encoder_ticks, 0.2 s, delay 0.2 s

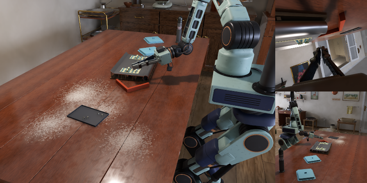R joints 64 53 18 129 95 59 -4, 488 -99 90, 81 52 -28, -55 83 -4, 6. Torso joints 304. Base. Camera 107 933 554, 30 -82 -49, -94 -34 0
2780,2655,2255,3511,3130,2723,2003,6,304,0,0,2048

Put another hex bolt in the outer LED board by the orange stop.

2785,2671,2253,3513,3152,2724,1989,0,304,0,0,2048
